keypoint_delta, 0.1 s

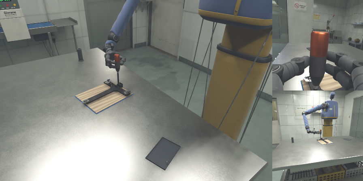R -122 495 1097, 35 5 -94, -94 -2 -35, 27, tips 0 -26 175, 15 24 177, -15 24 178. Base. Camera 669, 0 54 84, 100 0 0

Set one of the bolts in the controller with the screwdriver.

R500500500486501496514501506t500519493i500486495m500485495 B500500500
